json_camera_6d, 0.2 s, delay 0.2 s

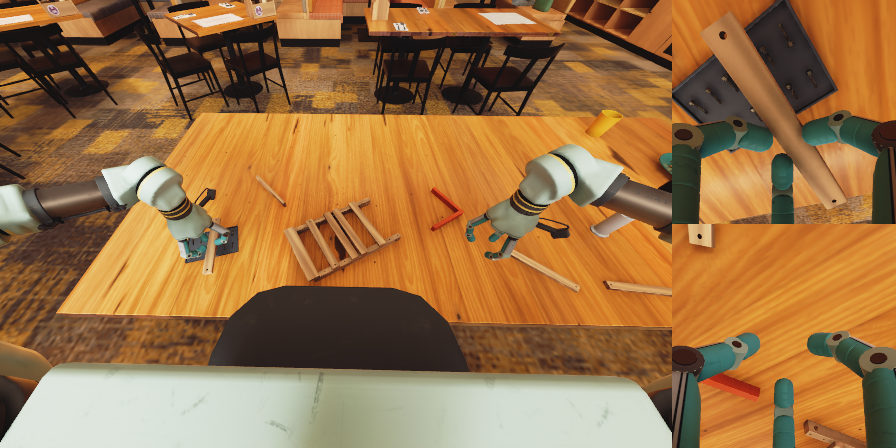R 388 49 583, 0 59 81, -88 39 -28, 45, tips 0 -31 147, 26 15 147, -26 15 147. L -351 58 622, -1 59 81, 98 -14 11, 23, tips 0 24 133, 15 -10 131, -14 -10 131. Base. Camera 592, 0 -59 -81
{"right": {"position": [0.388, 0.049, 0.583], "rotation": [0.479, 0.711, -0.514, -0.878, 0.388, -0.282], "gripper": 0.045, "thumb": [0.000, -0.031, 0.147], "index": [0.026, 0.015, 0.147], "middle": [-0.026, 0.015, 0.147]}, "left": {"position": [-0.351, 0.058, 0.622], "rotation": [-0.183, -0.798, 0.575, 0.983, -0.145, 0.112], "gripper": 0.023, "thumb": [0.000, 0.024, 0.133], "index": [0.015, -0.010, 0.131], "middle": [-0.014, -0.010, 0.131]}, "base": [0.000, 0.000, 0.000]}

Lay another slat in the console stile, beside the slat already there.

{"right": {"position": [0.388, 0.049, 0.583], "rotation": [0.479, 0.711, -0.514, -0.878, 0.388, -0.282], "gripper": 0.046, "thumb": [0.000, -0.031, 0.147], "index": [0.027, 0.016, 0.147], "middle": [-0.027, 0.015, 0.147]}, "left": {"position": [-0.230, 0.056, 0.625], "rotation": [-0.317, -0.768, 0.556, 0.948, -0.256, 0.187], "gripper": 0.009, "thumb": [0.000, 0.020, 0.131], "index": [0.015, -0.007, 0.130], "middle": [-0.013, -0.007, 0.130]}, "base": [0.000, 0.000, 0.000]}
